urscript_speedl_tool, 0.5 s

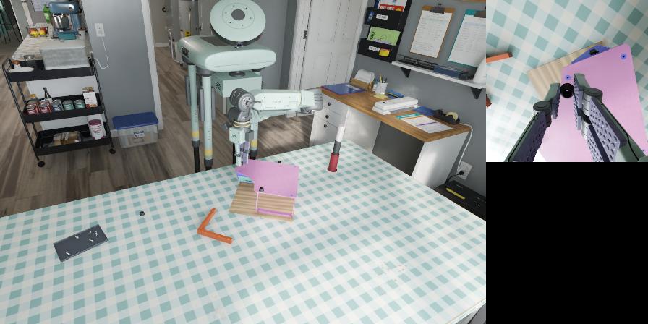R 9 601 997, 0 100 0, 56 0 83, 16. Base. Camera 777, 2 52 85, 100 -3 0

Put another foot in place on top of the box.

speedl(in_tool([0.011, 0.003, 0.056, 0.00, 0.00, 0.00]), a=5)
rq_move(235)
set_base([0.000, 0.000, 0.000])
